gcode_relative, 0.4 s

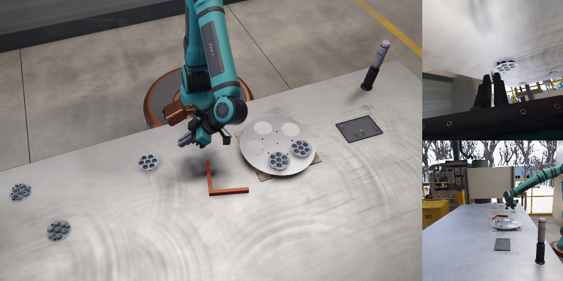R 617 -24 80, 0 -71 -70, 100 0 -1, 6. Base. Camera 1384 87 1046, -63 -1 -78, -2 100 0

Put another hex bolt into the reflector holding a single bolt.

G91 G1 X12.5 Y-64.5 Z-19.9 A-6.7 B0.1 C-9.2 S0.2
